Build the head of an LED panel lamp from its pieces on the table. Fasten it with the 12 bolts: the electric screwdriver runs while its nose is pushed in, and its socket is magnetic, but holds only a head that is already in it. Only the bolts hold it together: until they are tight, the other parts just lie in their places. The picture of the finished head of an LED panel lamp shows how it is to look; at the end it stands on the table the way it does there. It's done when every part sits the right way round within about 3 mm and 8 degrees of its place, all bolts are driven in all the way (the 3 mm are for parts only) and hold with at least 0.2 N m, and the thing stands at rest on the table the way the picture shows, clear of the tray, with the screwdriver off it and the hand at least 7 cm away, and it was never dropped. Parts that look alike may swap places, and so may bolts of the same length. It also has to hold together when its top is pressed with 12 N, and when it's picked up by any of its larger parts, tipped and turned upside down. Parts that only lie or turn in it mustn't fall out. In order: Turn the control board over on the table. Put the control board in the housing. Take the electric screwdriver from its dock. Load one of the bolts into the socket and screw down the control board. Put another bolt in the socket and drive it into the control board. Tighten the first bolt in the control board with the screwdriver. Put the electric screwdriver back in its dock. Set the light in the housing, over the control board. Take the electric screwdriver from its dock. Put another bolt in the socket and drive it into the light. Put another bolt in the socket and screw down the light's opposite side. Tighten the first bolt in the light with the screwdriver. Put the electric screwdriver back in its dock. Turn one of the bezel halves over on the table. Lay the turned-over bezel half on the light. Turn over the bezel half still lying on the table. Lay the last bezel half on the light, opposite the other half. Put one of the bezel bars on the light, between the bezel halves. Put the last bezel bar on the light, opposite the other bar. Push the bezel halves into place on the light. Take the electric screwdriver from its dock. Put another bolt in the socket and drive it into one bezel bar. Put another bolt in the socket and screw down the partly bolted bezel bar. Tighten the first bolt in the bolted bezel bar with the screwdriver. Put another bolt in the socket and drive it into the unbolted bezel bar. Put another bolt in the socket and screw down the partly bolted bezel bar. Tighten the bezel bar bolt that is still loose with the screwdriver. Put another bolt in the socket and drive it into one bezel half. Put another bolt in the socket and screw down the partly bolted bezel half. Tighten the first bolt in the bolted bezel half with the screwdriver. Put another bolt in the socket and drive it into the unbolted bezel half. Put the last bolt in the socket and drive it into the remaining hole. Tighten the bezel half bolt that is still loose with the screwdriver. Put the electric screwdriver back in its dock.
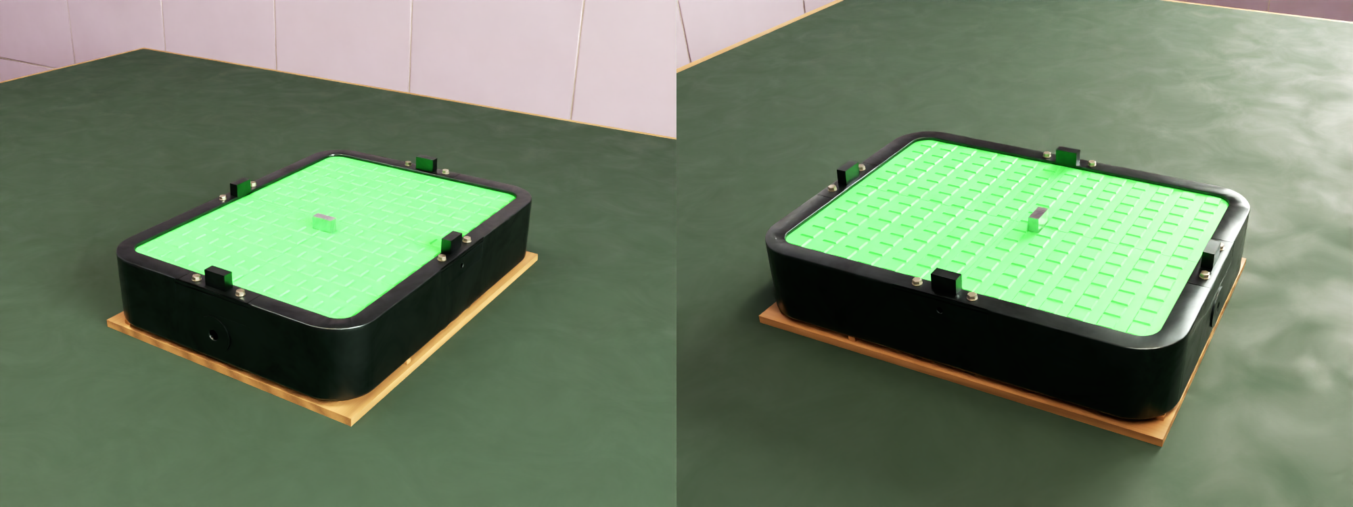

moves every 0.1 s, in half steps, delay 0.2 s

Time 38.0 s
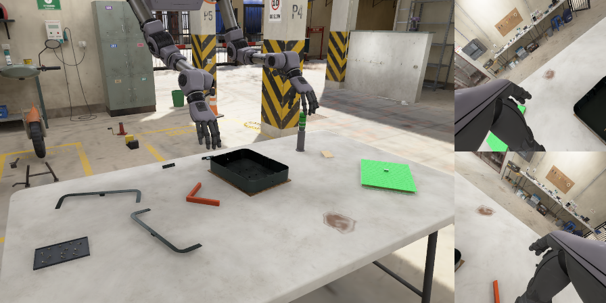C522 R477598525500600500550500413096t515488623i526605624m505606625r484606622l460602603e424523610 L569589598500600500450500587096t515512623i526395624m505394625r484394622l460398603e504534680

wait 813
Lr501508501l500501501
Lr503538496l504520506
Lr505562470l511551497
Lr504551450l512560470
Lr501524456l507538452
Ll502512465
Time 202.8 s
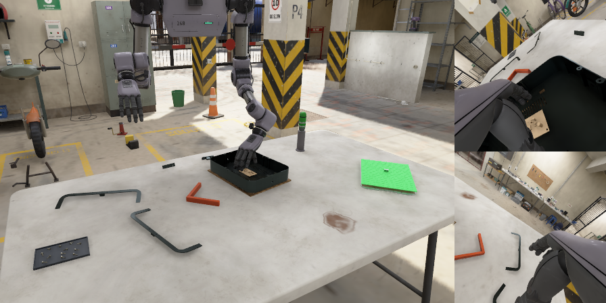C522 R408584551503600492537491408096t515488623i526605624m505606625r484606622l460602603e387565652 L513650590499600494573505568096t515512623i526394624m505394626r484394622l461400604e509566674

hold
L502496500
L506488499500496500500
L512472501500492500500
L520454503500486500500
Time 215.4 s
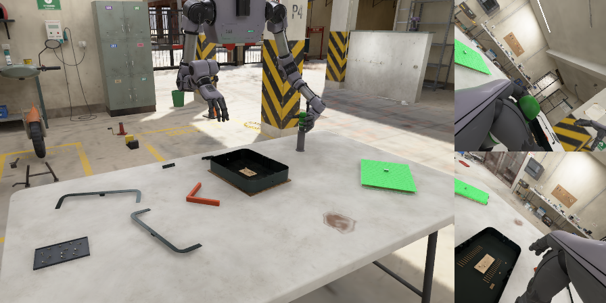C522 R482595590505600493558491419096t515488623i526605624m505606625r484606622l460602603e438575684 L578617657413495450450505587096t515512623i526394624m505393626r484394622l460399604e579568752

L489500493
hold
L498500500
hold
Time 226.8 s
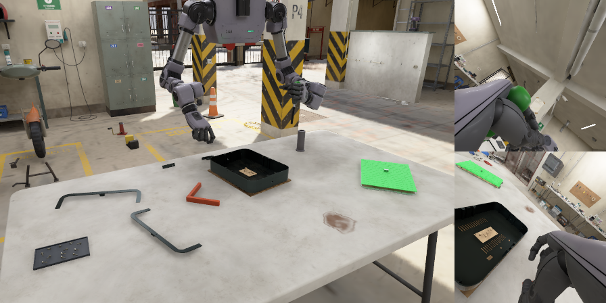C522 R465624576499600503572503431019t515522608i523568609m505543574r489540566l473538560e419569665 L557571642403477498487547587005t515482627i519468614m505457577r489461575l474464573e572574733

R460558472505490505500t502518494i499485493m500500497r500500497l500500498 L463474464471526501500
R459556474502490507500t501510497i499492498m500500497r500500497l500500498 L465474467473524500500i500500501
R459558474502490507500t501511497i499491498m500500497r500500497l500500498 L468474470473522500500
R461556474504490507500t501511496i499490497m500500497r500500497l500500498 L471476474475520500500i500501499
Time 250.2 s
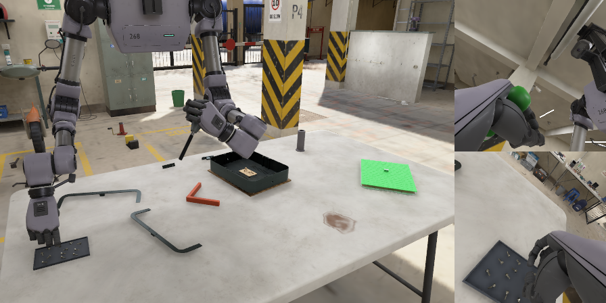C522 R371648448487598518535521409001t515535609i522558609m505543575r489540566l473538559e350573537 L462560500410481539511577563006t516483627i519467615m505457577r489461575l474464572e483572569

R513510524494536501500
R512510519492536500500 L498500500500500500500
R510510519492536500500
R509514521490536500500 L500500500
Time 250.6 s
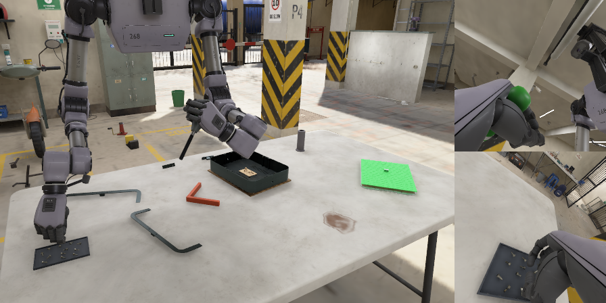C522 R373650453491598516508517402001t515535609i522558609m505543575r489540566l473538559e356575545 L462560500410481539511577563006t516483627i519467615m505457577r489461575l474464572e483572569

R510516519490536500500
R512518517488536497500
R513518515486534497500 L500498498
R513516515487532495500
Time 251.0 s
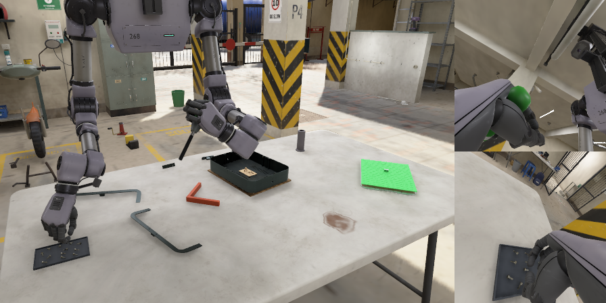C522 R375653457496599510482509402001t515535609i522558609m505543575r489540566l473538559e361576550 L462560500410480539511576564006t516483627i519467615m505457577r489461575l474464572e483572569

R511516513489530495500 L500498498
R508514508491524496500
R507510506492516498500
R503504503494508499500
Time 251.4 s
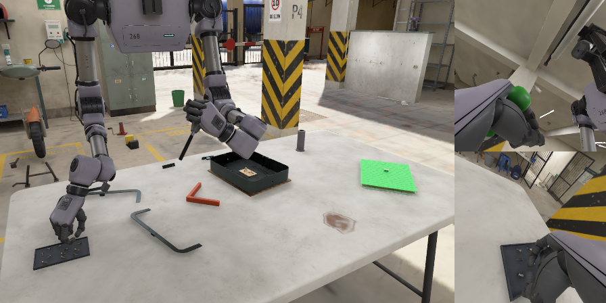C522 R378657459500600503462502408001t515535609i522558609m505543575r489540566l473538559e366576553 L462560500410480539511576564006t516483627i519467615m505457577r489461575l474464572e483572569

hold
hold
hold
hold
hold
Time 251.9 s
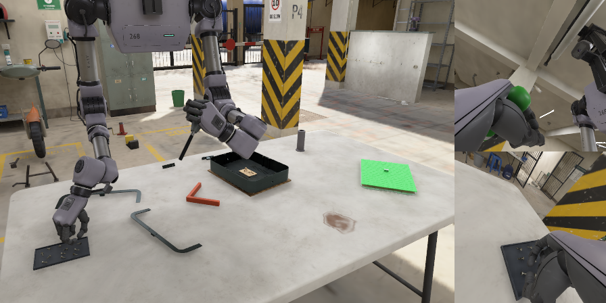C522 R378657460501600500458500409001t515535609i522558609m505543575r489540566l473538559e367576554 L462560500410480539511576564006t516483627i519467615m505457577r489461575l474464572e483572569

hold
hold
hold
hold
hold
R500500500
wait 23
R500502500
R498506500
R498510500
R498516500
R500518502502498500500
R501514502
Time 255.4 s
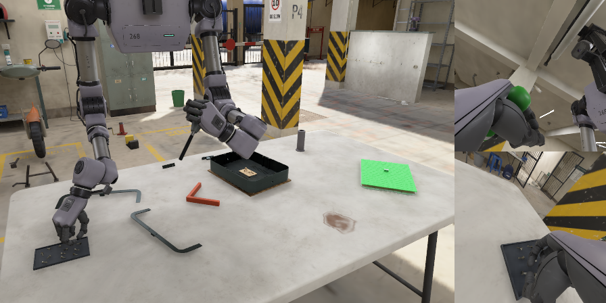C522 R378659460501600500458500409001t515535609i522558609m505543575r489540566l473538559e367576553 L462560500410480539511576564006t516483627i519467615m505457577r489461575l474464572e483572569

R500508500500500500500
R500504500
hold
hold
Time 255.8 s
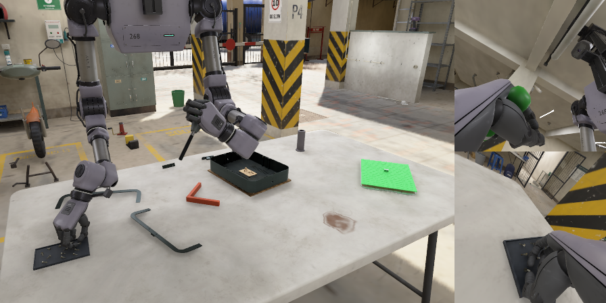C522 R378662460501600501459501409001t515535609i522558609m505543575r489540566l473538559e367576552 L462560500410480539511576564006t516483627i519467615m505457577r489461575l474464572e483572569

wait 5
R500502500t500499499
hold
hold
R500502500
Rt500500501
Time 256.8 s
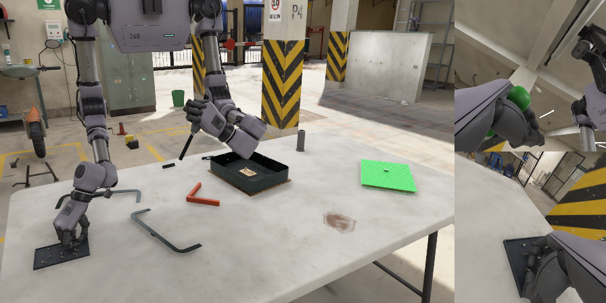C522 R378662460501600500459501409001t515535608i522558609m505543575r489540566l473538559e367576552 L462560500410480539511576564006t516483627i519467615m505457577r489461575l474464572e483572569

Rt500501501i500501501
hold
hold
Ri500501501
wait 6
Rt500499501
hold
Ri500502501
Rt501499501
hold
hold
Rt500503500i500497500
Rt500504500i500495500
Rt499504500
Rt500503500i500495500
Rt500503500i500496500
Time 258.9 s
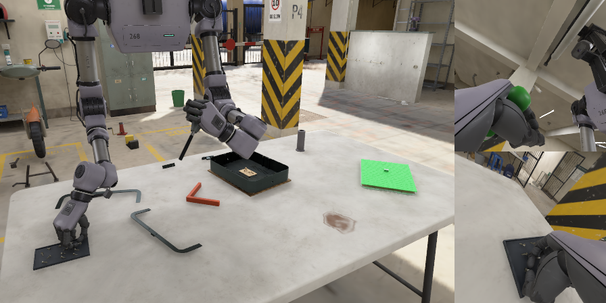C522 R378662460501600500459501409000t516539608i521554609m505543575r489540566l473538559e367576552 L462560499410480539511576564006t516483627i519467615m505457577r489461575l474464572e483572569

hold
R502502500t500500499i500499499m500500499
Rt501503498i500497497m500500497r500500497l500500498
Ri500496497
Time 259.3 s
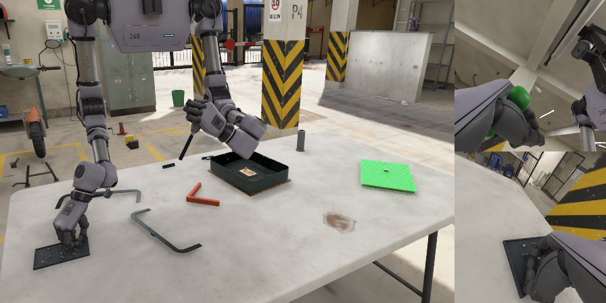C522 R378662460501600500459501409000t516540608i521552610m505543574r489540566l473538559e367576552 L462560500410480539511576564006t516483627i519467615m505457577r489461575l474464572e483572569

R500500500t501504498m500500497r500500497l500500497
Rm500500497r500500497
Rm500500497r500500497l500500498
Rt501503499m500500497r500500497l500500498
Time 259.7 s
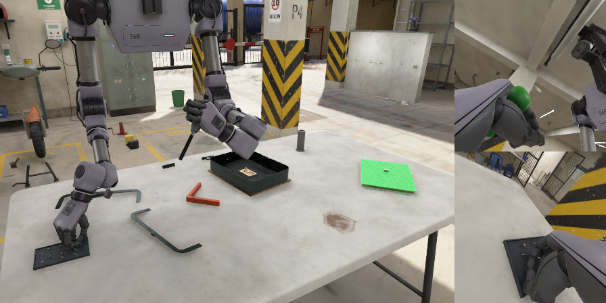C522 R378662460501600500459501409000t516540607i521552609m505543570r489540562l473538556e367576552 L462560500410480539511576564006t516483627i519467615m505457577r489461575l474464572e483572569

Rm500500497r500501497l500500498
Rm500500497l500501498
Rm500501498
Rr500501499
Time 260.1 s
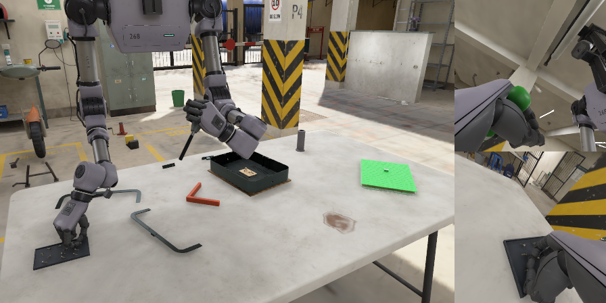C522 R378662460501600500459501409000t516540607i521552609m505543566r488541558l473538553e367576552 L462560500410480539511576564006t516483627i519467615m505457577r489461575l474464572e483572569

Rm500501499l500501499
R500498500
R500494500
R500488500
R500484500i500497498
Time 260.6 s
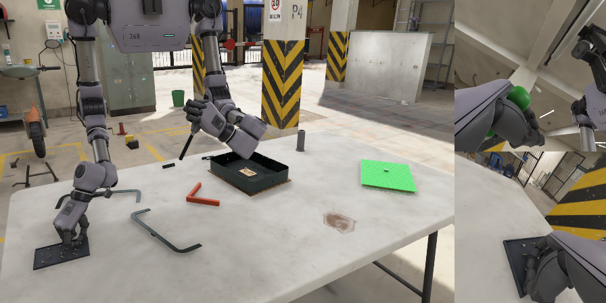C522 R378661460501600500459501409000t516540607i521551609m505545565r488542557l472539552e367576552 L462560500410480539511576564006t516483627i519467615m505457577r489461575l474464572e483572569

R500480500
R500478500m500500501r500500501
R500480500
R500488498
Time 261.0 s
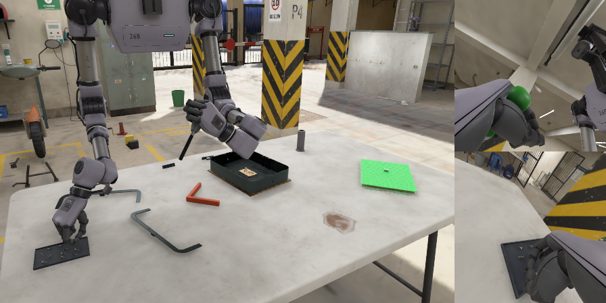C522 R378657460501600500459501409000t516541607i521551609m505545565r488542558l472539552e366576554 L462560500410480539511576564006t516483627i519467615m505457577r489461575l474464572e483572569

hold
hold
R500500500
hold
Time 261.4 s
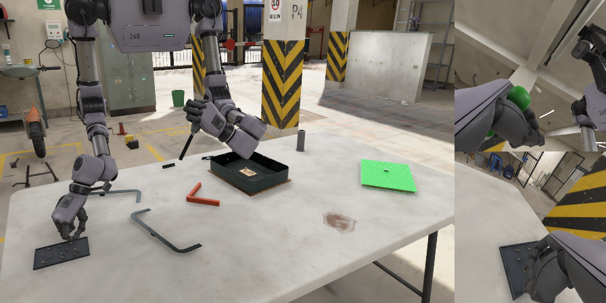C522 R378656460501600500459501409000t516541607i521551609m505545566r488542558l472539552e366576555 L462560500410480539511576564006t516483627i519467615m505457577r489461575l474464572e483572569

hold
Rt500502500
hold
hold
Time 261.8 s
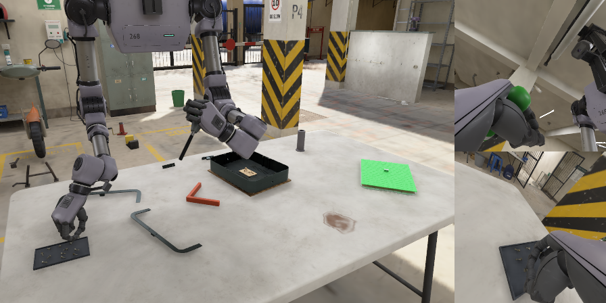C522 R378656460501600500459501409000t516541607i521551609m505545566r488542558l472539552e366576555 L462560500410480539511576564006t516483627i519467615m505457577r489461575l474464572e483572569

Ri500496498
hold
hold
hold
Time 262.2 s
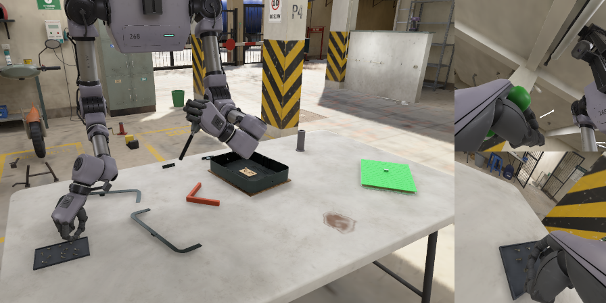C522 R378656460501600500459501409000t515541608i521551609m505545566r488542558l472539552e366576555 L462560500410480539511576564006t516483627i519467615m505457577r489461575l474464572e483572569

Rt501503499
hold
hold
hold
hold
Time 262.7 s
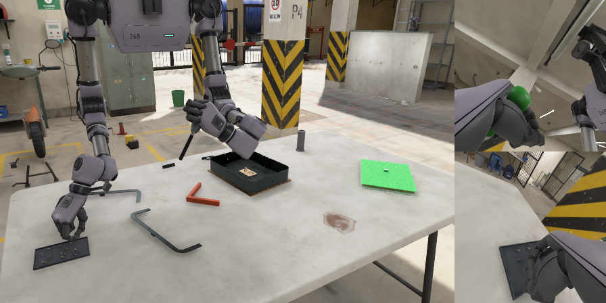C522 R378656460501600500459501409000t515541608i521551609m505545566r488542558l472539552e366576555 L462560500410480539511576564006t516483627i519467615m505457577r489461575l474464572e483572569

R502492499
R506484499500498498500 L499500498
R515476497500494492500
R524468495501490486500 L499500496
R534464494503484480500 L498500493
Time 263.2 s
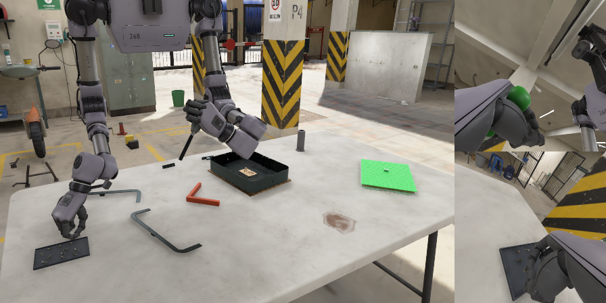C522 R380653460503600501461502408000t515541608i521551609m505545566r488542558l472539552e366576556 L462560499410480539511576564006t516483627i519467615m505457577r489461575l474464572e483572569

R544464490502480476500 L496500493497500497500
R548464489503478472500 L494502492
R550464488503478470500 L496504493
R550466488503478470500 L496504493498498500500
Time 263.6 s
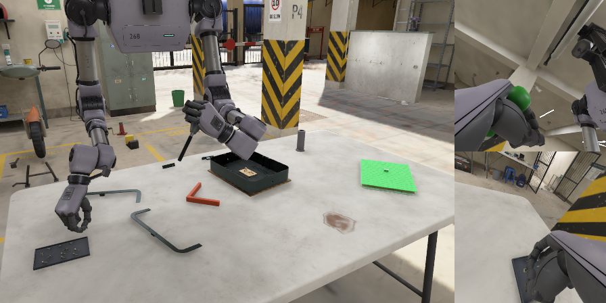C522 R389645458520598504474509404000t515541608i521551609m505545566r488542558l472539552e364575556 L461561498410482539511577563006t516483627i519467615m505457577r489461575l474464572e483571567

R550466488503478470500 L495502495496498499500
R550466488504478468500 L493502494
R549464485504476468500 L494502492
R549466485503476470500 L496502491
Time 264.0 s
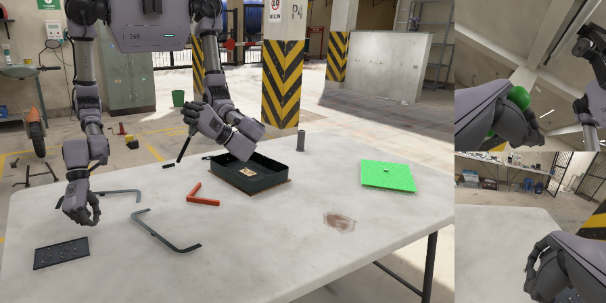C522 R401637456540591510493514401000t515541608i521551609m505545566r488542558l472539552e361575553 L460562497409482538511578562006t516483627i519467615m505457577r489461575l474464572e482571565

R551468486503478470500 L496502491496500499500
R553470486504478468500 L496502493
R553468486504478468500 L496502493497500497500
R553468486503478470500 L496502493
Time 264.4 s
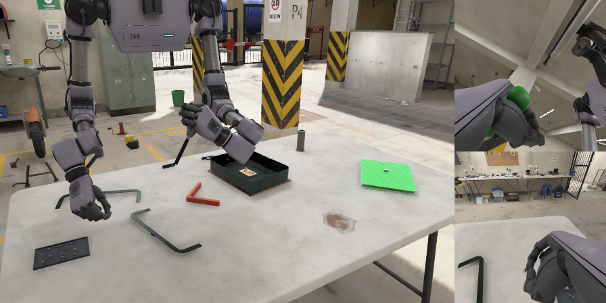C522 R413630453557580520513515402000t515541608i521551609m505545566r488542558l472539552e358575545 L459562495409482539510579561006t516482627i519467615m505457577r489461575l474464572e482570563

R555468487503476470500 L496502493
R555466487505476470500 L496502493496498499500
R551466486505478470500 L496502493
R553468486505478470500 L496502493
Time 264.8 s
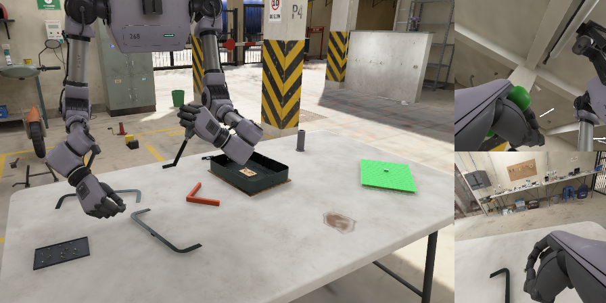C522 R425622451568566532533512406000t515541608i521551609m505545566r488542558l472539552e358575535 L458563493409483538511579560006t516482627i519467615m505457577r489461575l474464572e482569561

R554468489503478470500 L494502492
R553468486503478470500 L496502493497500497500
R553470486503478470500 L496502493
R555470485504476468500 L496502493
